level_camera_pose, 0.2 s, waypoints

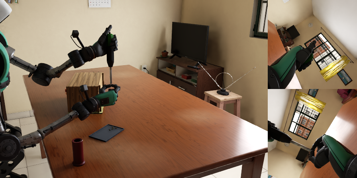R -106 376 1254, 8 -26 96, 100 1 -8, 0, tips 18 40 106, 19 52 108, 7 45 63, -10 43 56, -22 42 51. L -57 154 1241, 97 -23 -6, -3 15 -99, 0, tips 67 -95 79, 21 -37 82, 5 -28 71, -11 -29 70, -29 -44 76. Base. Camera 582, 0 30 95, 100 0 0
R473594563508474596600501492000t500500500i500500500m500500500r500500500l500500500 L486539560597477494497515401000t500500500i500500500m500500500r500500500l500500500 B500500500

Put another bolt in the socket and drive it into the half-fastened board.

Rt500503499i501495497 L486538559597478492496516401000t497499501i500500497m500498495r500499496l500500499
